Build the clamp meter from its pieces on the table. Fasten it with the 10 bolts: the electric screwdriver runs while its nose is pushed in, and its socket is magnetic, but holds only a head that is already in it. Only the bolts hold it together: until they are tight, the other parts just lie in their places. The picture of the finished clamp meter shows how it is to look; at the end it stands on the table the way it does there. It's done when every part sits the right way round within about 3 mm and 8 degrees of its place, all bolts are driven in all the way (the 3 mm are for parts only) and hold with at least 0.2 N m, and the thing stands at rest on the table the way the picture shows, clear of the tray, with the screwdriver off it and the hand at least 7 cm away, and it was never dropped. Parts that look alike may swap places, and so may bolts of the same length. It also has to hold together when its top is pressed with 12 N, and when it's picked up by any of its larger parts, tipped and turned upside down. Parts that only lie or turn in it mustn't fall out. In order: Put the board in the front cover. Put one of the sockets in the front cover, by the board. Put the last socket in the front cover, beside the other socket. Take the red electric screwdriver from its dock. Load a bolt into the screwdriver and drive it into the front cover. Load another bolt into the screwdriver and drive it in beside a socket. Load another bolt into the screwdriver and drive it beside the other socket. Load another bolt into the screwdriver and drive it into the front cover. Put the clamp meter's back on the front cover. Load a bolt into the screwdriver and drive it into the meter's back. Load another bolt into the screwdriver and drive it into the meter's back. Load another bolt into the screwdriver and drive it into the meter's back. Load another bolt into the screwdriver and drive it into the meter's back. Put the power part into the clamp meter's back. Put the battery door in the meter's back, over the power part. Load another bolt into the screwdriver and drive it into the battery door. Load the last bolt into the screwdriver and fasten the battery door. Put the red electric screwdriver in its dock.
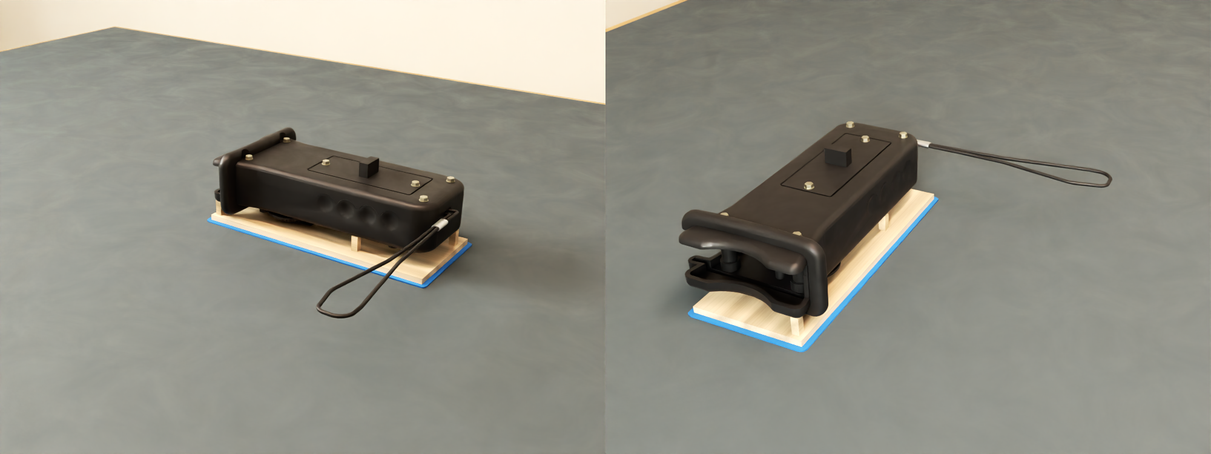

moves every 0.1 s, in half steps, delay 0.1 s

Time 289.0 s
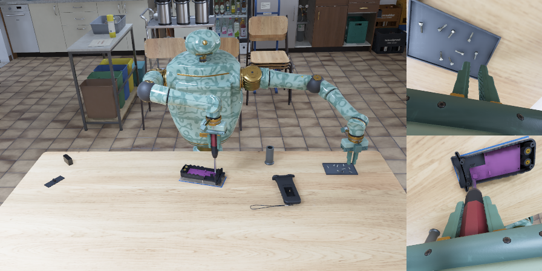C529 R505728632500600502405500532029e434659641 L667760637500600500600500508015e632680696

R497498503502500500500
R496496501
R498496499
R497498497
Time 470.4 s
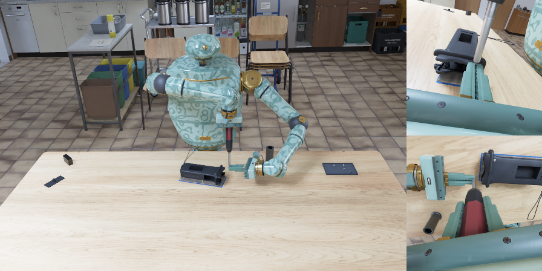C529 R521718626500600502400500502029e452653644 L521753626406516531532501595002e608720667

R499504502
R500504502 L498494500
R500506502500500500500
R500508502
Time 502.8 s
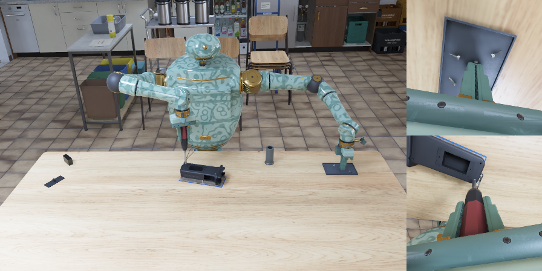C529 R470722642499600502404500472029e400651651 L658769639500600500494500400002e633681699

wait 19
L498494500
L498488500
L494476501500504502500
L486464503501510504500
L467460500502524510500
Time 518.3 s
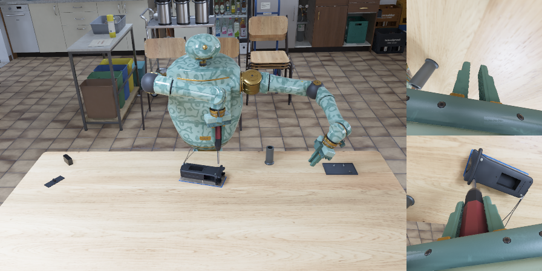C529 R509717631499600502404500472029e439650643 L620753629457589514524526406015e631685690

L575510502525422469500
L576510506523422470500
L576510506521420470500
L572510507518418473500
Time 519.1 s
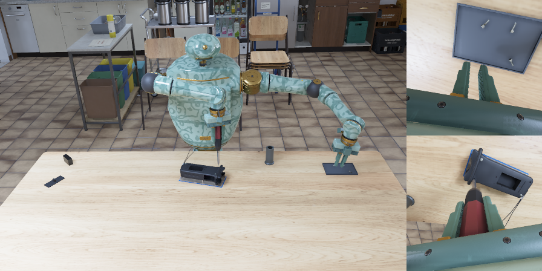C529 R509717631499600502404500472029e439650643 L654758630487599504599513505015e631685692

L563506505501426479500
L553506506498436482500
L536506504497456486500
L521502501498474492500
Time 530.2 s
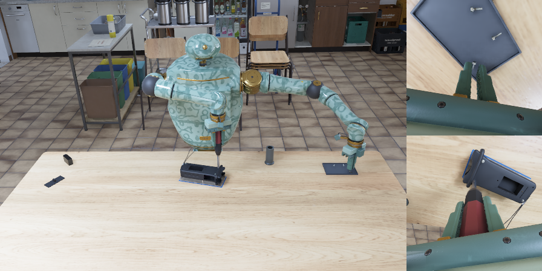C529 R509723630499600502406500467029e439653642 L666766633500600500582500557010e631687692

R500488502 L498514500
hold
hold
L500500502500500500490
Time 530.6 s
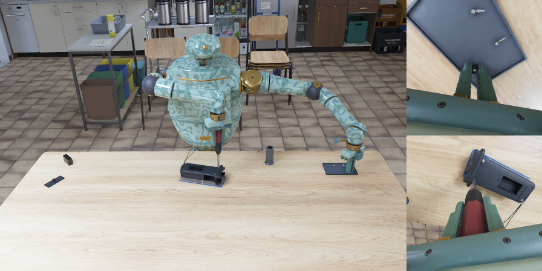C529 R509722631499600502406500466029e439653642 L665769633500600500582500557010e631687692

R498498500
hold
hold
hold
L498498507
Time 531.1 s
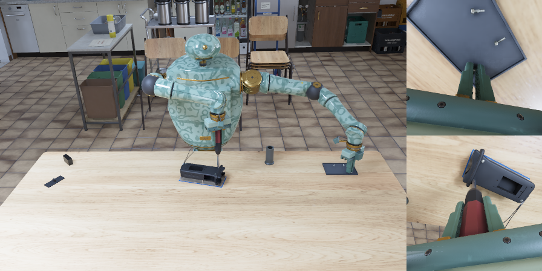C529 R508722630499600502406500466029e439653642 L665769633500600500582500557006e631687692

L497498513
L496498516
L498498515
L498498509
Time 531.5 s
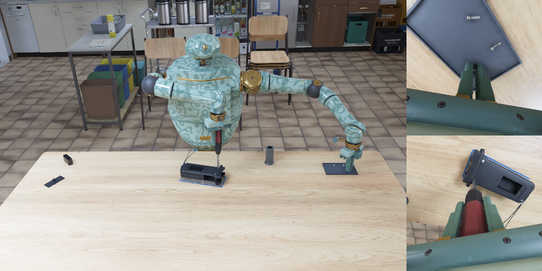C529 R509722630499600502406500466029e439653642 L665769636500600500582500557006e632685694

L499498504500500500514
L499498502500500500504
L500500500
L505500495
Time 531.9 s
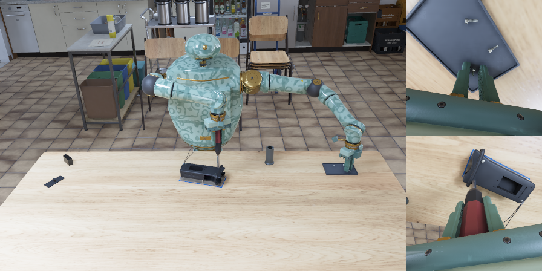C529 R509722630499600502406500466029e439653642 L665768636500600500582500557010e632685695

L508500490
L511500487
L511498487
L506498492
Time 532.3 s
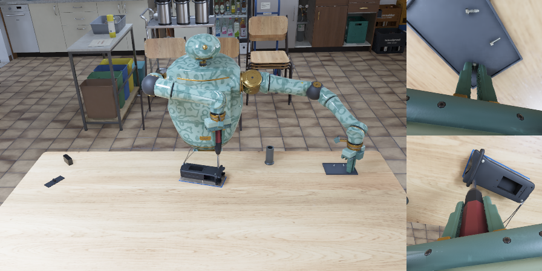C529 R509722630499600502406500466029e439653642 L667769633500600500582500557010e631688691

hold
hold
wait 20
L499500502
hold
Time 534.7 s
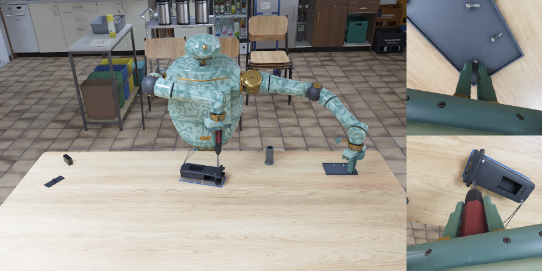C529 R509722630499600502406500466029e439653642 L667769633500600500582500557010e631688691

L499500502
L499500502500500500490
hold
hold
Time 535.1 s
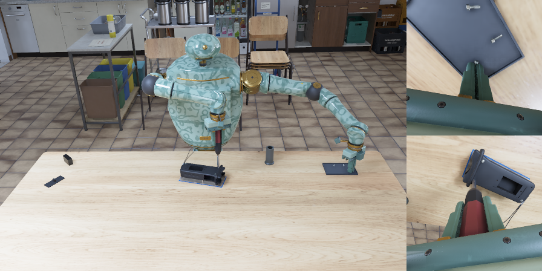C529 R508722630499600502406500466029e439653642 L667769633500600500582500557002e631688691

hold
L500498500
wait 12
L500496502
L498488500
L496474499500502500500
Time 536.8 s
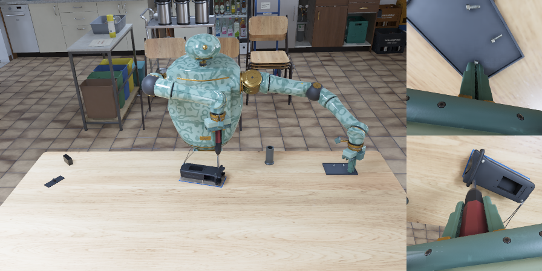C529 R509722630499600502406500466029e439653642 L667769633500600500582500557002e631688691

L489462499500508502500
L477460497499524506500
L461466499500542510500
L446474499502558516500
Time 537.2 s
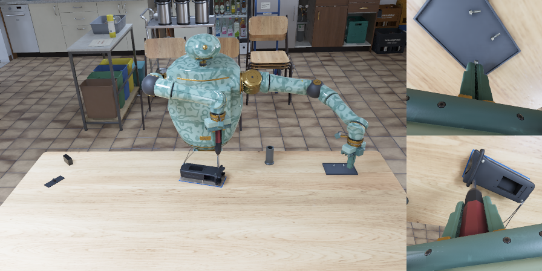C529 R509722630499600502406500466029e439653642 L663761633497600500589502546002e632684694

L433480496501572520500
L427484495497580523500
L425488496494582524500
L423488496490580525500
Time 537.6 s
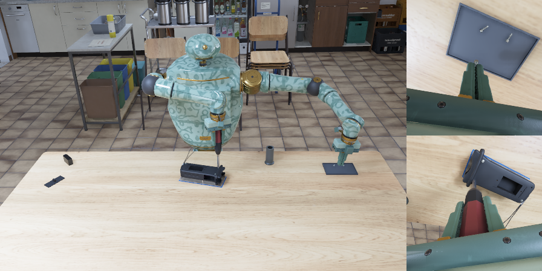C529 R509722630499600502406500466029e439653642 L648757632484599505598517491002e632683695

L421488497488580526500
L423488496484580529500
L425492496482578529500
L425492498478578528500
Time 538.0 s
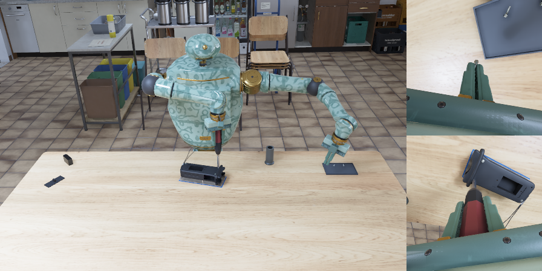C529 R509722630499600502406500466029e439653642 L631755631469594510570530435002e632684694

L426490500476578529500
L424490500473576531500
L422492501469572532500
L421494499467572533500
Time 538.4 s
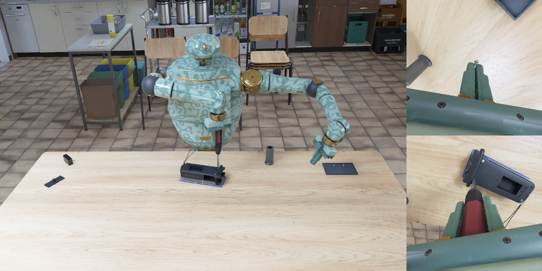C529 R509722630499600502406500466029e439653642 L614753631455588515514523404002e631685692

L425492496465570533500
L424492494461568534500
L425494496459566535500
L425494498456564538500
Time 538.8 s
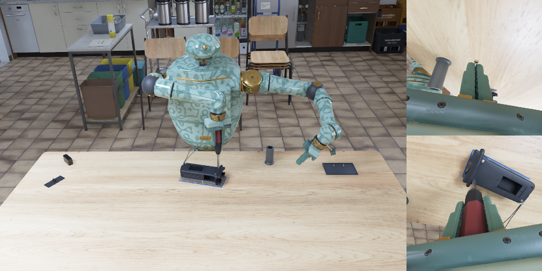C529 R509722630499600502406500466029e439653642 L599752630444581519465497406002e631687690

L426494500454564538500e494510483
L427496497451560537500
L426496493447556538500
L424498494446554540500
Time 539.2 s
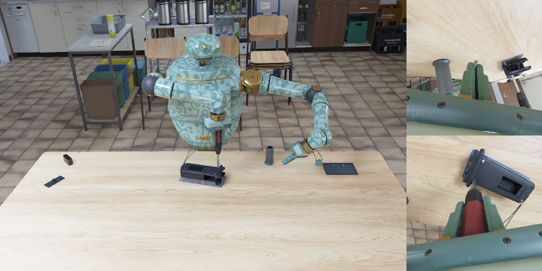C529 R509722630499600502406500466029e439653642 L583751630432570523433454441002e629691686

L424498494444554541500
L427500495444550539500
L427498497440546542500
R500494502 L429498497438544542500
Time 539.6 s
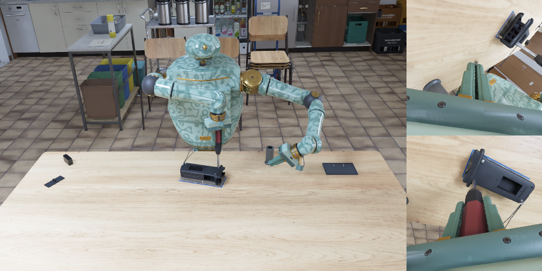C529 R509722630499600502406500466029e439653642 L566751629423558526439421496002e626697681

R500488502 L431502494438540540500
R500474500 L431504496436538542500
R502460500 L430502501436536542500
R508452498 L428502501432532543500
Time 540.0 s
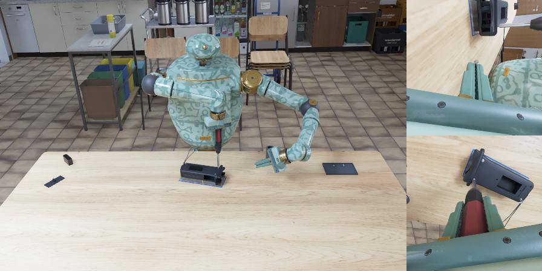C529 R509719630499600502406500466029e439650643 L548752628414542529480420557002e620708676

R517450494 L427504497432528543500
R534464488 L427506495432526543500
R547488482 L430504492432522543500
R548506484 L437504495436518541500
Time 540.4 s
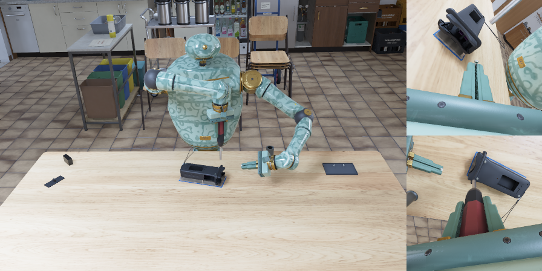C529 R514710628499600502406500466029e447648645 L532753627409527531518459589002e612718672

R536516489 L446504497445512534500
R519514495 L461502499462508522500
R508508498 L478500501478504512500
R502502500 L492498502491502506500
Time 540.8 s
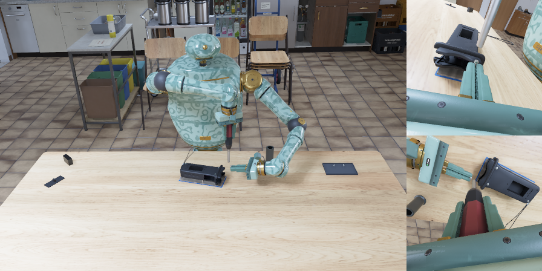C529 R521713626499600502406500466029e453650645 L522754626407517531531496595002e607724670

L499498502
hold
hold
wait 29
R500500502
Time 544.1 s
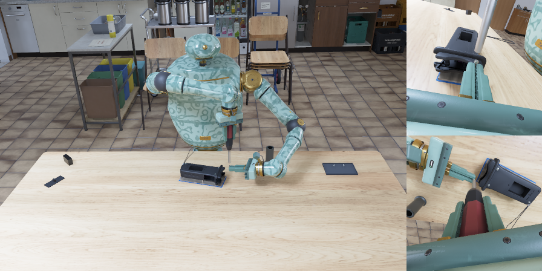C529 R521714626499600502406500466029e453651645 L521754626406516531532500595002e606725670

R500506502
R501512504
R501514504
R499514504
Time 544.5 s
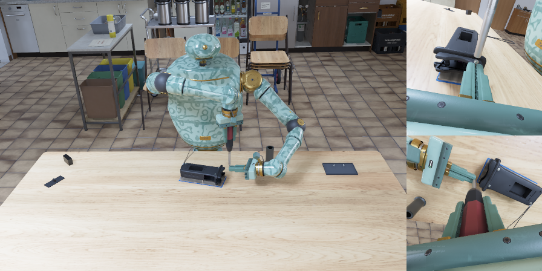C529 R521717626499600502406500466029e453652645 L521754626406516531532500595002e606725670

R499510502
R500506502
R500506502 L500496500498500500500
R499506502
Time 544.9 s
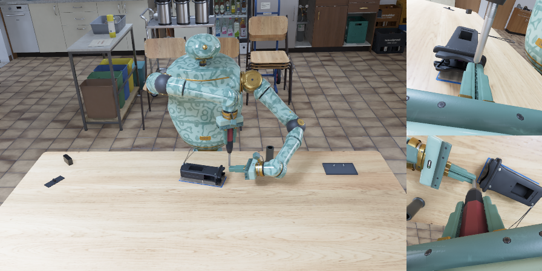C529 R521718626499600502406500466029e453653644 L521754626406516531532500595002e606725670

R499506502 L498494500
R499508502
R499510502
R500510500
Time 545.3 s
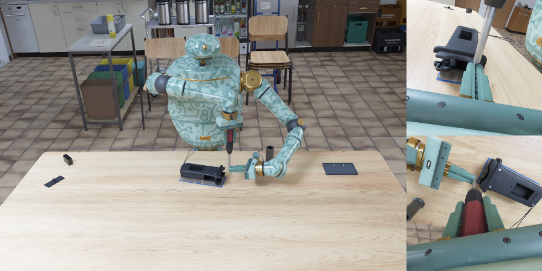C529 R521719626499600502406500466029e453653644 L521754626407517531532501595002e606725670

R500510500
hold
hold
hold
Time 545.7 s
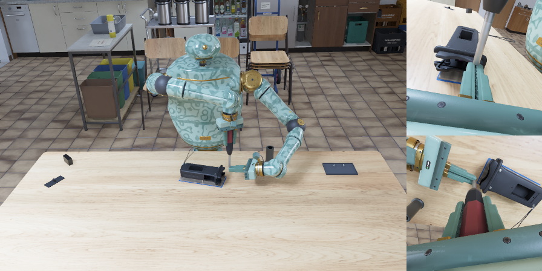C529 R521720626499600502406500466029e453654644 L521754626407517531532501595002e606725670

R500500502
R500496502
hold
R500502502
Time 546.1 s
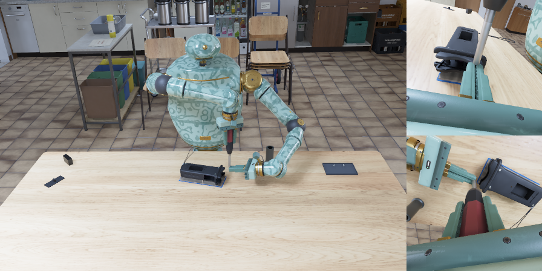C529 R521719626499600502406500466029e453653644 L521754626407517531532501595001e606725670

hold
hold
hold
hold
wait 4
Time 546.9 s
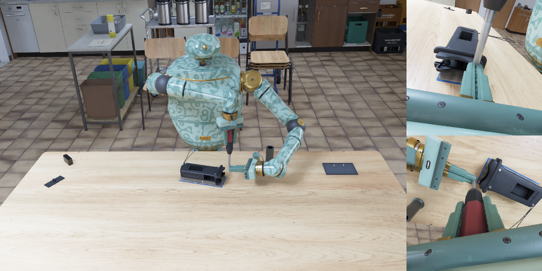C529 R521720626499600502406500466029e453653644 L521754626406517531532501595001e606725670

hold
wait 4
L499498502500500502514
hold
L500498500
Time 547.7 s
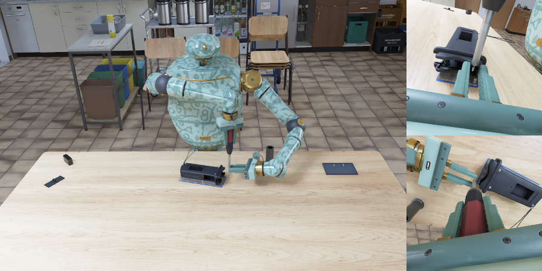C529 R522720626499600502406499466029e453653644 L521754626406516531532501595016e606725670

hold
L502498501
L506496499
R498494500 L515496494499500496500
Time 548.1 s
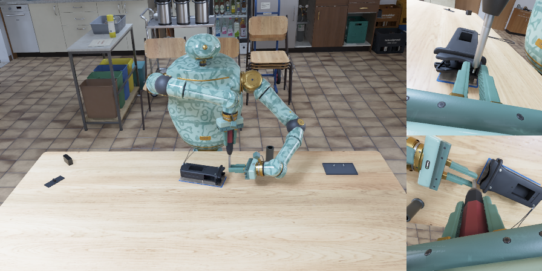C529 R522720626499600502406500466029e453654644 L522753626406516531532501595016e606725670

R494490501 L527494491498500490500
R484480502 L535494491493500481500
R468464504 L538494488490500469500
R450452506 L538494487488500458500
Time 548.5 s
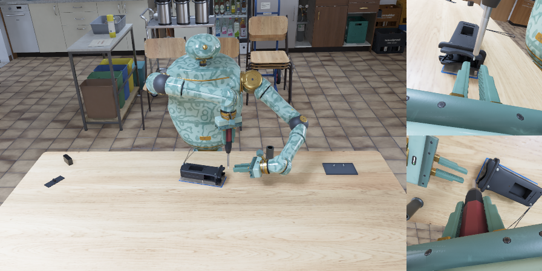C529 R518716626499600502406500466029e449651644 L529752623410530530532501595016e610719670

R434446506 L536492487484500452500
R421452507 L536490487484500450500
R410466510 L540492488484500450500
R404480511 L542494488484500450500
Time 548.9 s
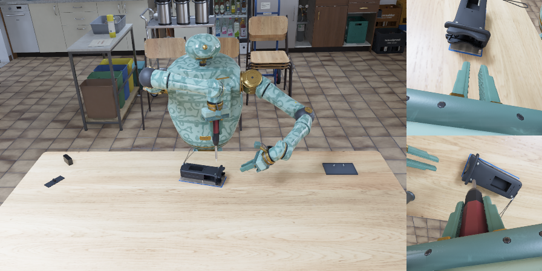C529 R504707627500600502406500466029e437645645 L536751621424561525532501595016e615710668

R403490509 L540494488483500449500
R403500507 L540496488483502449500
R401506508 L542496488484502450500
R407514508 L544496487484500450500
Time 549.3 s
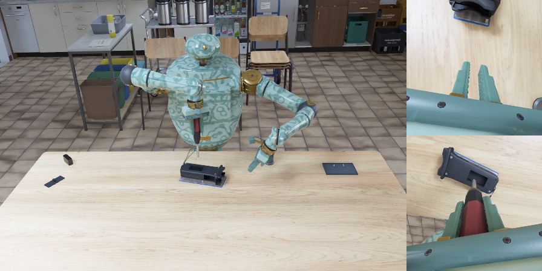C529 R480707629500600502406500466029e411643650 L547750617457589514533501595016e617699665

R421526507 L547496489486500450500
R441534504 L545498489486500452500
R466536502 L539500490488500458500
R484528504 L529498493490500469500
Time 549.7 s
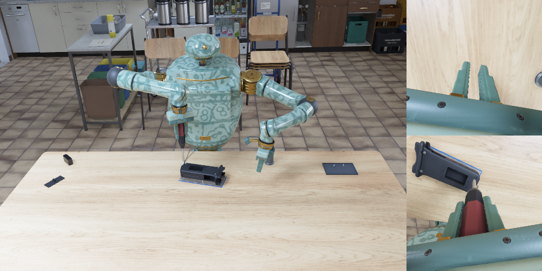C529 R467714630499600502406500466029e400647653 L556749614491600503532500595016e615694661

R493518504 L517496496493502481500
R499508502 L508498498498502490500
hold
hold
